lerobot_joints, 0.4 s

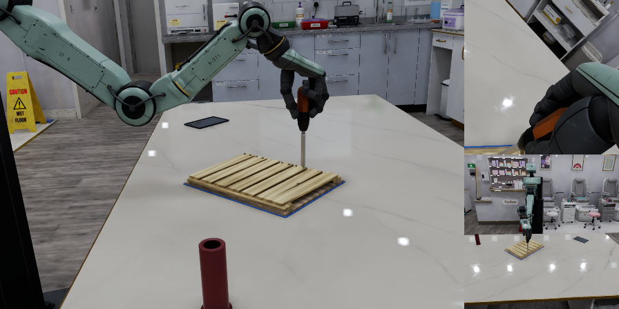R joints -7 44 85 12 -93 -19, 778 142 174, 3 -2 -100, 87 49 1, 20, tips 20 36 148, 30 73 150, 9 76 150, -14 52 67. Torso joints 527. Base. Camera 870 -999 445, -23 92 -32, 97 22 -5
{"j1.pos": -6.8, "j2.pos": 44.0, "j3.pos": 85.1, "j4.pos": 11.9, "j5.pos": -93.0, "j6.pos": -18.6, "grip.pos": 17, "thumb_x.pos": 19.7, "thumb_y.pos": 36.3, "thumb_z.pos": 148.4, "index_x.pos": 30.5, "index_y.pos": 73.3, "index_z.pos": 149.5, "middle_x.pos": 9.1, "middle_y.pos": 76.5, "middle_z.pos": 149.5, "ring_x.pos": -14.2, "ring_y.pos": 52.2, "ring_z.pos": 67.5, "t1.pos": 527.3, "forward.pos": 0.0, "left.pos": 0.0, "turn_left.pos": 0.0}

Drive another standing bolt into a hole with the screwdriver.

{"j1.pos": -6.7, "j2.pos": 43.7, "j3.pos": 84.8, "j4.pos": 11.9, "j5.pos": -92.6, "j6.pos": -18.7, "grip.pos": 4, "thumb_x.pos": 22.2, "thumb_y.pos": 75.2, "thumb_z.pos": 131.4, "index_x.pos": 27.7, "index_y.pos": 57.2, "index_z.pos": 143.5, "middle_x.pos": 6.4, "middle_y.pos": 54.3, "middle_z.pos": 138.6, "ring_x.pos": -14.3, "ring_y.pos": 52.3, "ring_z.pos": 67.5, "t1.pos": 527.1, "forward.pos": 0.0, "left.pos": 0.0, "turn_left.pos": 0.0}
